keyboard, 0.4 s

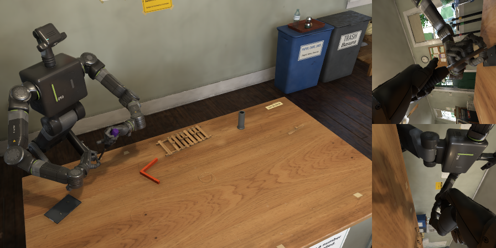R -493 1123 1240, 58 51 63, -52 -36 77, 0, tips 17 40 107, 19 51 108, 6 45 63, -10 43 56, -22 41 51. L -414 995 1177, -13 29 -95, 88 47 2, 0, tips 64 -96 79, 21 -29 72, 5 -27 62, -11 -25 57, -29 -45 74. Base. Camera 2001, -3 59 80, 100 5 0

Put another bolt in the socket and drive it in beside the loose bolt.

R> a1 w1 i3 q6 L> a6 r4 k3 e6
